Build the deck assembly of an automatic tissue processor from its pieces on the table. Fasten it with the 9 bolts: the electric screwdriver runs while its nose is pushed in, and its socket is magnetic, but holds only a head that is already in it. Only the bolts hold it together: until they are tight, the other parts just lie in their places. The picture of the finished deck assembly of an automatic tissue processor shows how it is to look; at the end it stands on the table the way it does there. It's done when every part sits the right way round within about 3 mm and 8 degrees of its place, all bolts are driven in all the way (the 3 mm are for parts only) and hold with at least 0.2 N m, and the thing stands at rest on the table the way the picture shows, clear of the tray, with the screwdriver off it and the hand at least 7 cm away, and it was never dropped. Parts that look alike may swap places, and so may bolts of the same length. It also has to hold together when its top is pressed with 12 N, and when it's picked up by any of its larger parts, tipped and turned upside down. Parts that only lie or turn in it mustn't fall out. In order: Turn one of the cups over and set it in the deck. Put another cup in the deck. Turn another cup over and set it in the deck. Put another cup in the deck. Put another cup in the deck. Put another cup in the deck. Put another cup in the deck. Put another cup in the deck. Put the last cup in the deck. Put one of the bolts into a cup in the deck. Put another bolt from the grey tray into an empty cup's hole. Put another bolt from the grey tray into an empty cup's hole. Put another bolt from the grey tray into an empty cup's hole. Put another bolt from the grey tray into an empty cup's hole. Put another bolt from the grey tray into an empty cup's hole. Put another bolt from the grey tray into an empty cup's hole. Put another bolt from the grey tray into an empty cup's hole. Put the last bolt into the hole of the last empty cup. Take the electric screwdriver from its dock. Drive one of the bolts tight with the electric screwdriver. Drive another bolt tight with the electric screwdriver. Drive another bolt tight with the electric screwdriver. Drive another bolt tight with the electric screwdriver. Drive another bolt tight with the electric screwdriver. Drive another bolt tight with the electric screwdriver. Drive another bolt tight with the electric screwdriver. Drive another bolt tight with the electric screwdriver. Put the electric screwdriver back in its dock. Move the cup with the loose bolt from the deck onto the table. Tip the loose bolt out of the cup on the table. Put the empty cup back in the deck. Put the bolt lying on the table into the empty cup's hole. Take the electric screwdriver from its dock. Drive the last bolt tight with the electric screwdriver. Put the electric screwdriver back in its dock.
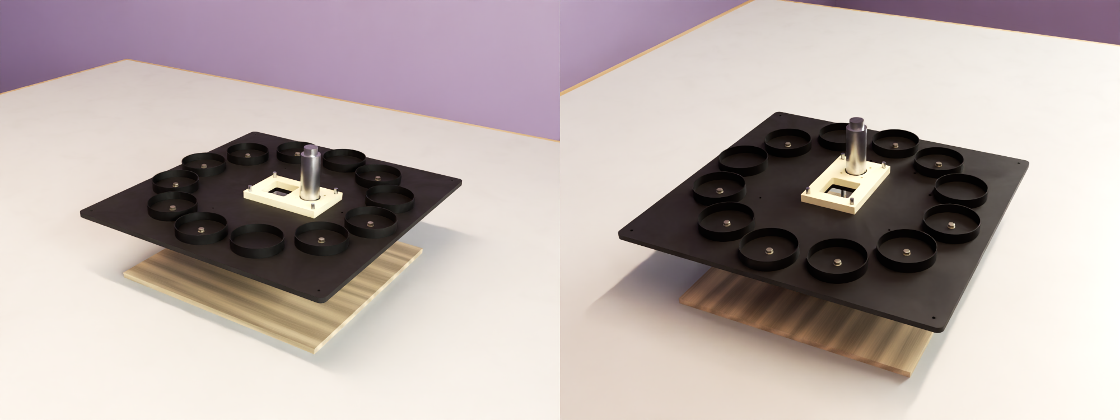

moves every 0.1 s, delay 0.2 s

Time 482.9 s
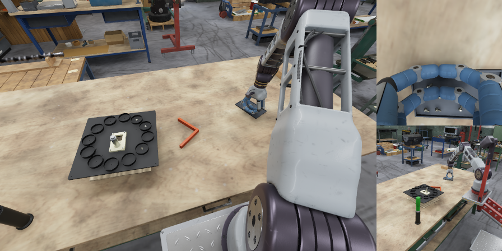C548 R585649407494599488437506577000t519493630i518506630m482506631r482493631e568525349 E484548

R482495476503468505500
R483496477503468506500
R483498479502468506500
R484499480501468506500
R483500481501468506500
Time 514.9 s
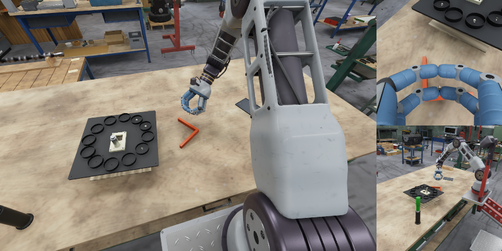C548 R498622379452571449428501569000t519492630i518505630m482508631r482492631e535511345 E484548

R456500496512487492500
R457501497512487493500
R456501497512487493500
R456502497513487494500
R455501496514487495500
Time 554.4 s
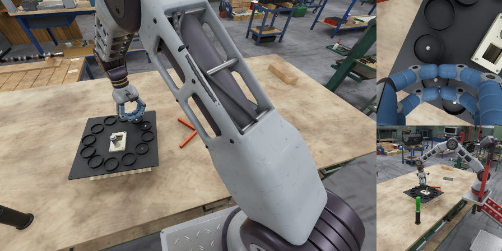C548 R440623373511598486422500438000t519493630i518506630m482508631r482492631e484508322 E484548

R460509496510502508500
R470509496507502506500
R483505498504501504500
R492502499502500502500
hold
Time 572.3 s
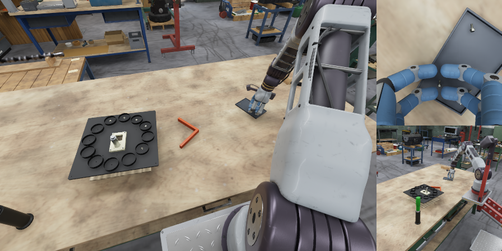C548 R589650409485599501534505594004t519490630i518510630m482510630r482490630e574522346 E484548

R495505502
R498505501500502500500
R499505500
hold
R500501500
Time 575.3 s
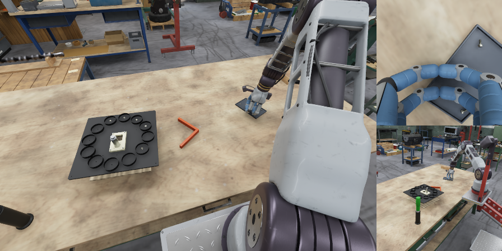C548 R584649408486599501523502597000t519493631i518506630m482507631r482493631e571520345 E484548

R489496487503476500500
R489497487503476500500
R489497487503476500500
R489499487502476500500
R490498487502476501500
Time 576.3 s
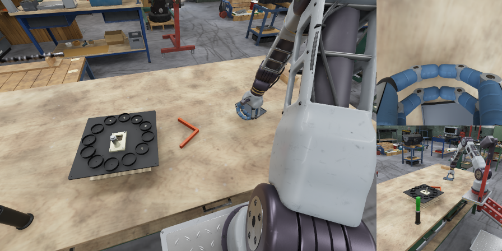C548 R572646394486599498439493579000t519493631i518506630m482507631r482493631e564509340 E484548

R491500490502476502500
R492500490502476502500
R492500490502476502500
R493500491501476503500
R493501491501476503500
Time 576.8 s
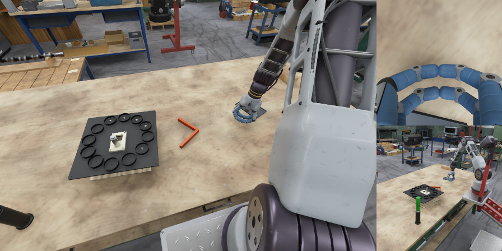C548 R567646389484599496411487544000t519493631i518506630m482507631r482493631e562507339 E484548

R494501491501476503500
R494501492500476502500
R493502493500476502500
R492502493500476503500
R493502493500476503500
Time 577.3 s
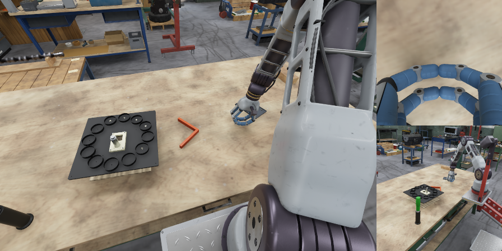C548 R563646384483598490402483501000t519493631i518506630m482507631r482493631e561506339 E484548

R493503495500476503500
R492503495499476503500
R492504495499475503500
R492504496499476502500
R492505496498476502500
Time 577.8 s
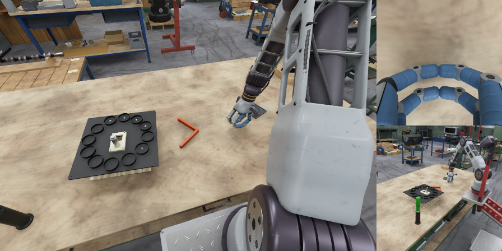C548 R559648381484597482412477458000t519493631i518506630m482507631r482493631e558508341 E484548

R491505495498476502500
R492505496498476502500
R492504497499479502500
R494503498499485502500
R496502499499491501500
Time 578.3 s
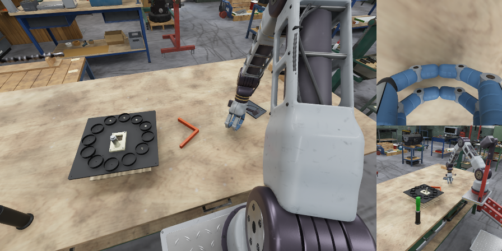C548 R555650378490596473440472425000t519493631i518506630m482507631r482493631e554511344 E484548

hold
hold
R501500499500500500500
hold
R500500500i500498499
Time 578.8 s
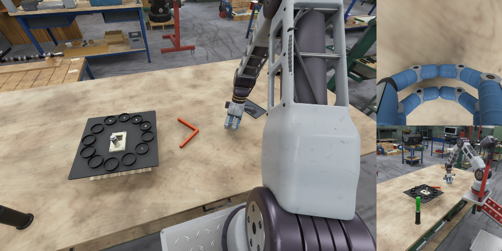C548 R554651378492595471449471419000t519493631i518506630m482507631r482493631e551512345 E484548

R500501500m500497498r500503498
R501503499
R501504498t500501499
R500503499
R500502500r500502499
Ri500499500
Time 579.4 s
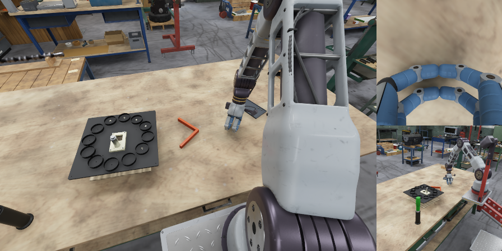C548 R554652377492595471449471419000t519493631i518506630m482507631r482493631e552512345 E484548

R500501500
R500502500m500498499
Ri500499499
R500500500
hold
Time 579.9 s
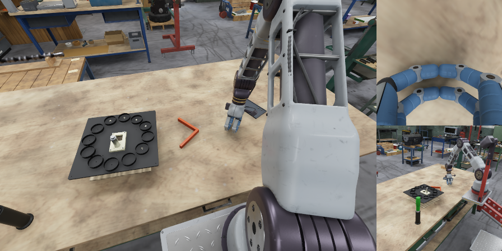C548 R554653377492595471449471419000t519493630i518506631m482507631r482493631e552513346 E484548

Ri500498499
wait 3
Rt500499500i500500499m500500499r500500499
Rt500497500i500503500m500502499r500497500
Rt500496500i500504500m500504500r500496500
Rm500504500
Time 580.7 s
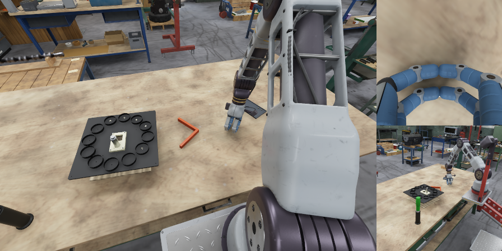C548 R554653377492595471449471419000t519493630i518507630m482507631r482493631e552513346 E484548

Rr500496501
R500500500t500499500i500502500m500502500r500495501
Rt500497500i500504500m500503500r500493501
R500499501m500503500r500493501
Rr500494501
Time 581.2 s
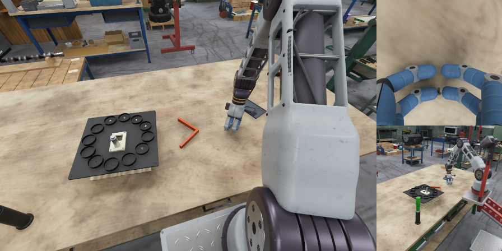C548 R554653377492595471449471419006t519489630i518511630m482511631r482489630e552513346 E484548

hold
Rr500501500
Rr500502500
Rr500503500
R500499499
hold
R500500500
hold
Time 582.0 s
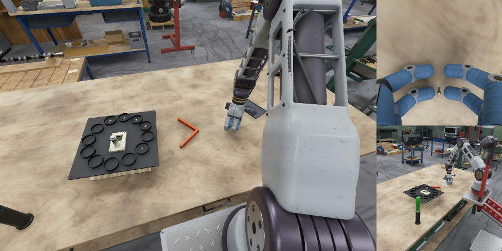C548 R554652377492595471449471419012t519486630i518514630m482514631r482486631e552512345 E484548

R500499500499500498500
R500497500499500494500
R499496501497499489500
R497496500494499483500
R495497501493499478500
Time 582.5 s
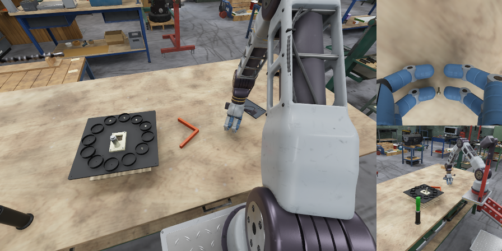C548 R554652377496595470448472419012t519486630i518514630m482514631r482486631e550512345 E484548

R496497502493498476500
R496497502493497476500
R495497502492497476500
R495498502492496476500
R495499502492496476500
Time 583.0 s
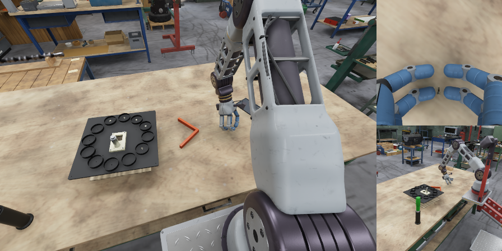C548 R553649377531586459442483420012t519486630i518514630m482514631r482486631e536518350 E484548

R495498502492496476500
R495499503491495477500
R495500502490495477500
R495501501490495477500
R495502501491495480500
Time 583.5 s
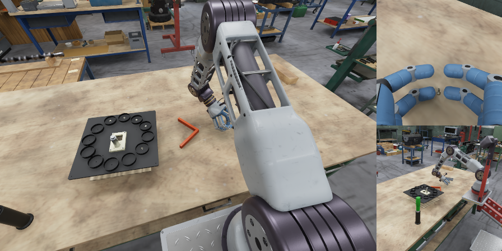C548 R552647379566558451443496418012t519486630i518514630m482514631r482486631e521534356 E484548

R496502501493496485500
R498501501495498490500
hold
hold
hold
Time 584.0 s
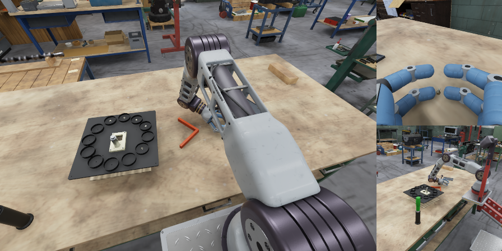C548 R550647379582527450448500414012t519486630i518514630m482514631r482486631e512551359 E484548

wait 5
R500499500500501500500
R500498501500503500500
R500498502500507500500
R500500502500509500500
R500501502500509500500
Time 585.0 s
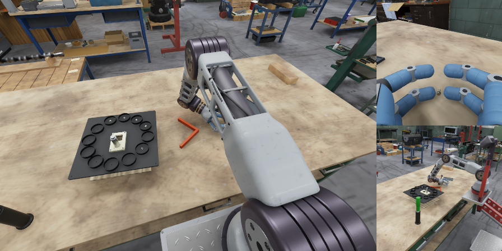C548 R550646380581526448446500416012t519486630i518514630m482514631r482486631e513552360 E484548

hold
R501501500
hold
hold
hold
R500501500
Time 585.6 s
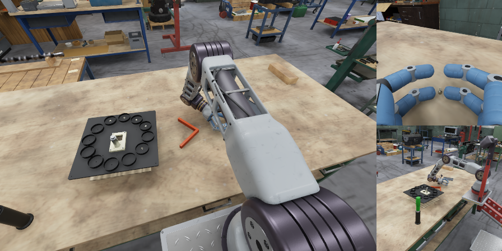C548 R550647380576526440438500422012t519486630i518514630m482514631r482486631e516556361 E484548

R500502499501501501500
R500503499
R500502500
R499503500
hold
R500502500
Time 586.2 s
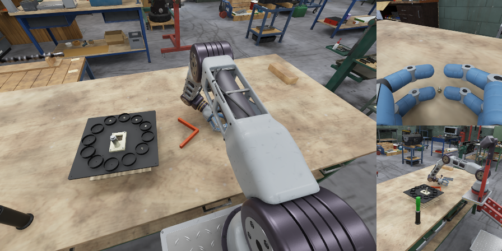C548 R550648380575528440437501422012t519486630i518514630m482514631r482486631e516556361 E484548

R500500500
hold
Rr500499500
hold
hold
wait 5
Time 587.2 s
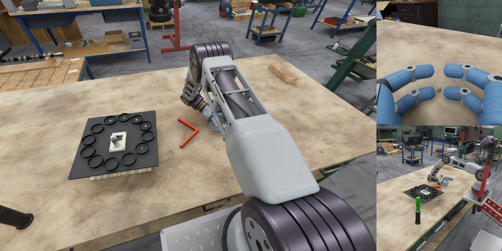C548 R550648380575528440437501422012t519486630i518514630m482514631r482486631e516556361 E484548

hold
R501500500
R501500500501500501500
hold
R500500500500500500500
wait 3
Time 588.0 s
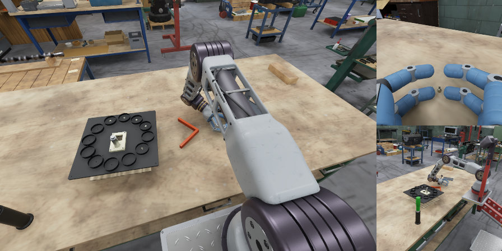C548 R550648380575528440437501422012t519486630i518514630m482514630r482486631e516555361 E484548

hold
Rr500501500
hold
Rt500504500i500496500m500496500r500504500
Rt500505500i500495500m500495500r500505500
Rm500495500r500505500
Rt500504500i500495500m500495500r500505500
Rt500503500i500495500m500495500r500505500
Rt500503500i500495500m500495500r500505500
Ri500499500m500499499r500501499
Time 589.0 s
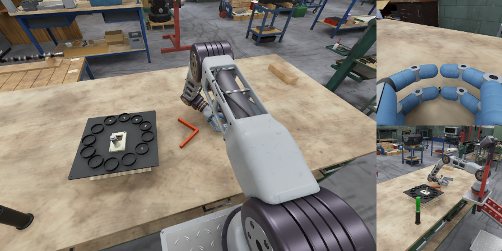C548 R550648380575528440437501422001t519492631i518508631m482509631r482492631e516555361 E484548

Rt500501499i500497498m500496497r500504497
Rt500503497i500495496m500493495r500507495
Rt500505496i500491494m500490494r500510494
Ri500492495
Rt500504498i500493496m500493496r500507496
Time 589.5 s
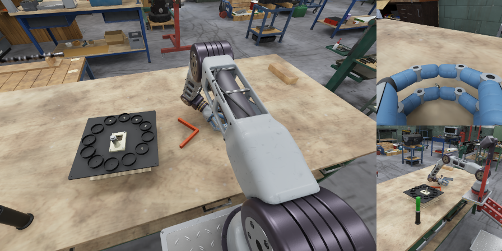C548 R550648380575528440437501422000t519493630i518506630m482506630r482494630e516555361 E484548

Rt500503498i500495497m500494497r500506497
Rt500502499i500496498m500495498r500505498
hold
Rm500496498r500504498
Rt500502499i500497498m500496498
hold
Ri500497498m500497498
Rt500501499i500497498r500503498
Ri500497499m500497499
hold
Ri500498499m500497499r500503499
Rt500498500i500502499m500501499r500499499
Rt500495500i500506500m500506500r500494500
Rt500494500i500508500m500507500r500492500
Rt500495501i500507501m500506501
Ri500504501m500504501
Rm500503501
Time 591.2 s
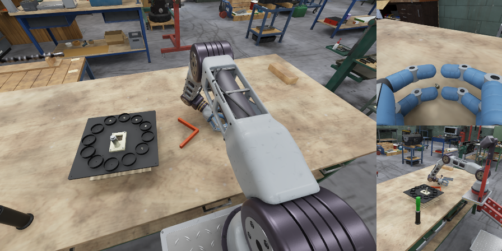C548 R550648380575528440437501422008t519488630i518511630m482511630r482489630e516556361 E484548

hold
Rm500503500
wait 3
Rm500500501
hold
Rm500499501
Rm500499500
hold
Rm500499500
hold
R501498500500497500500
R501497499499492500500
R502497499499486499500
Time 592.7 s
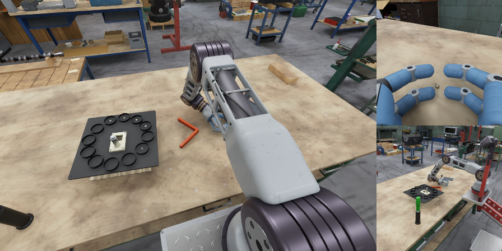C548 R550648380575528440437501422012t519486631i518514631m482515631r482486630e516555361 E484548

R503498499499480499500
R503498499499482499500
R501499499499487499500
R501500499500493499500
hold
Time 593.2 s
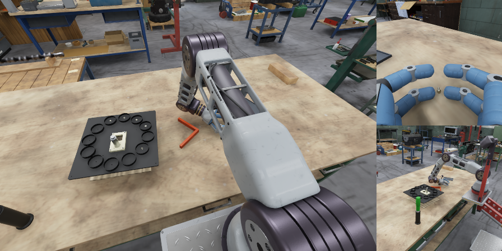C548 R552647380588526460459500409012t519486631i518514631m482514631r482486630e510549358 E484548

hold
hold
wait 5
R500501501500499499500
R500503501499499498500
R500503501
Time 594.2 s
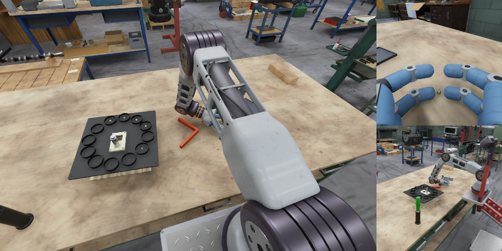C548 R552647380590526466464500407012t519486631i518514631m482514631r482486630e509548357 E484548

R500502500
R500501500
R500502500
R500502500
R500502500
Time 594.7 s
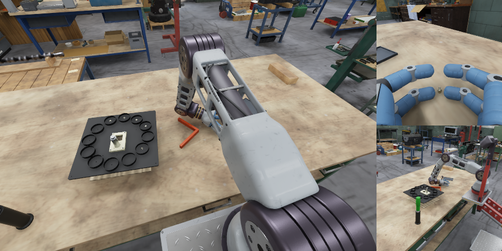C548 R552648380591524466465500406012t519486631i518514631m482514631r482486630e508550358 E484548

R500500500
hold
hold
Rm500500499
hold
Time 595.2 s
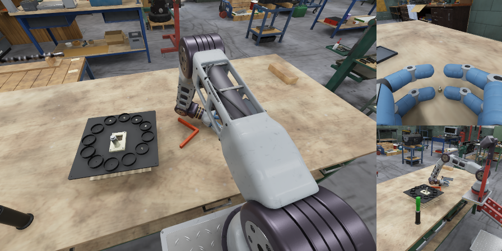C548 R552648380591524466465500406012t519486631i518514631m482514630r482486630e508550358 E484548

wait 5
R501500500501500502500
R501499499501500504500m500500501
R501499499501500503500r500500501
hold
hold
hold
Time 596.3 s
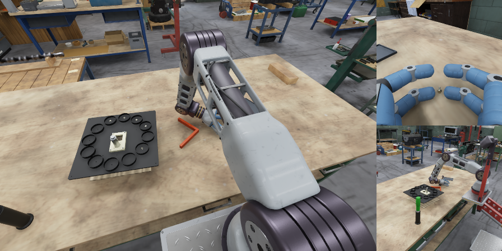C548 R552648380590528467465500406012t519486631i518514631m482514631r482486631e509547357 E484548

Rr500500499
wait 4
R499500500
R499500500499500499500
hold
R500501500500500499500
hold
hold
hold
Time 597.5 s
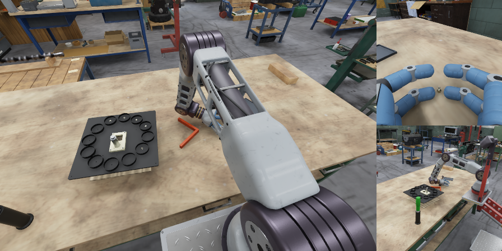C548 R552648380590526466465500406012t519486631i518514631m482514631r482486630e509548358 E484548

hold
Rm500500499
hold
Rt500502500i500498500m500498500r500501501
Rt500505500i500495500m500495500r500505500
hold
Rt500504500i500495500m500495500r500505500
Rt500504500i500495500m500495500r500505500
Rt500504500i500495500m500495500r500505500
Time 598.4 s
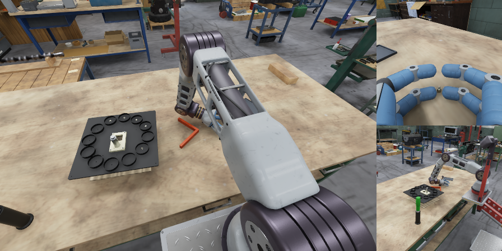C548 R552648380591526467465500406005t519490631i518510631m482511631r482489631e509548358 E484548

Rt500504500m500496500r500505500
Rt500500499i500498498m500497498r500503498
R500500500t500502497i500495496m500494495r500506495
Rt500503495i500492494m500491493r500508493
Rt500504497m500491494
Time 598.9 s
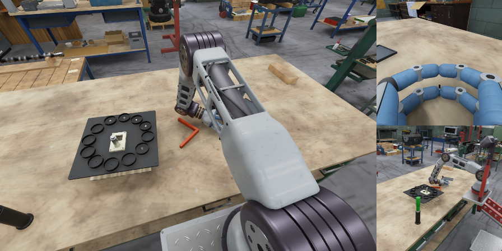C548 R552648380591526467465500406000t519494632i518507631m482508632r482492632e509548358 E484548

hold
Rt500502499i500495498m500493496r500507496
Ri500496498m500494496r500506496
Rt500501499i500497499m500495497r500506497
Ri500498498r500505497
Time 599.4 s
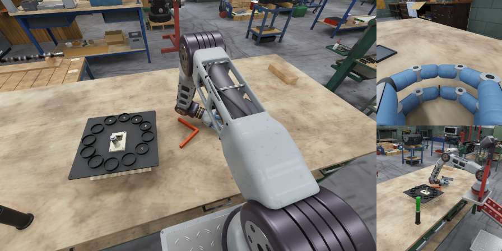C548 R552648380591526467465500406000t519493630i518505629m482508631r482492631e509548358 E484548

hold
Ri500498499m500496498r500504498
Rt500501500
hold
Ri500498499
hold
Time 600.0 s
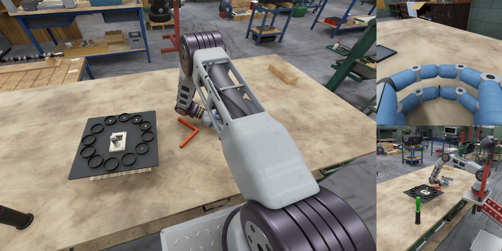C548 R552648380591526467465500406000t519493630i518506630m482508631r482492631e509548358 E484548

hold
R499496500
R497490500500500501500
R492482499501500502500
R486475498501500504500m500497498
R480469497502500505500
R475466496502501507500
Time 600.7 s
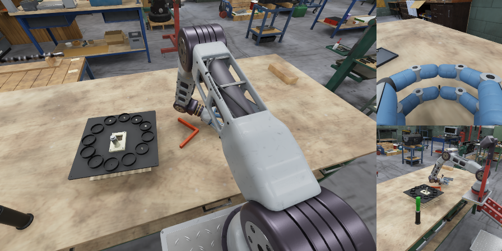C548 R550643379590528467465500406000t519492630i518506630m482508631r482492631e508544356 E484548

R470466496503501508500
R464471495503501509500
R458478493504501511500
R455485493504501512500
R455489493504501512500i500499499
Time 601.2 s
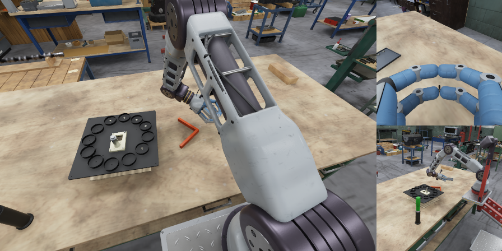C548 R534627377585543468465500406000t519492630i518506630m482508631r482492631e503525347 E484548

R454492494504501512500
R454493493504501512500
R455495493504501512500i500498499r500503498
R456496494504501512500
R455498495504501513500
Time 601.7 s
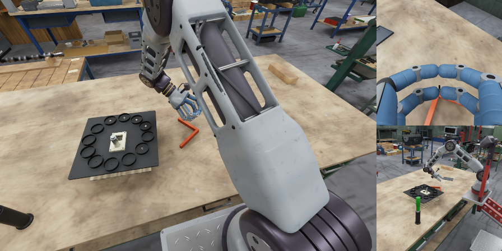C548 R509622374573562472464500407000t519493630i518506630m482508631r482492631e496515337 E484548

R454499495505501513500
R455500493505501512500
R455500492504501512500
R454499493504501513500
R454498494505501513500
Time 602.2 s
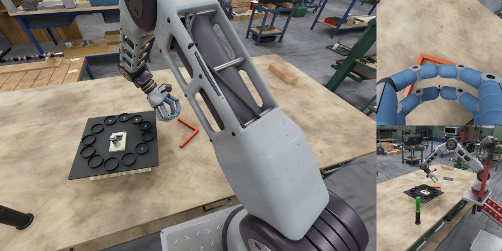C548 R484622371557579477463500407000t519493630i518506630m482508631r482492631e490510329 E484548

R453500494505501513500
R453502493505501512500
R453502493504501512500
R453501493504501513500
R454502493505501513500
